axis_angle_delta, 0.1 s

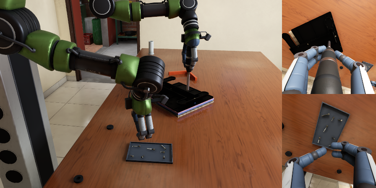R 361 -165 81, 0 0 -100, 35 -94 0, 10, tips 0 -14 130, 12 13 131, -12 13 131. L 565 180 194, 1 2 -100, 18 -98 -1, 20, tips 0 20 144, 12 -16 146, -12 -17 146. Base. Camera 378 -781 511, -2 90 -42, 100 2 -2

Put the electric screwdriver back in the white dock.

right position: 0.0 0.0 0.0; gripper: 1.0; thumb: 0.0 0.0 0.0; index: 0.0 0.0 0.0; middle: 0.0 0.0 0.0
left position: 0.0 0.0 0.1; gripper: 0.4; thumb: 0.0 -3.1 -1.6; index: 0.0 2.2 -1.0; middle: 0.0 2.5 -1.1
base: 0.0 0.0 0.0
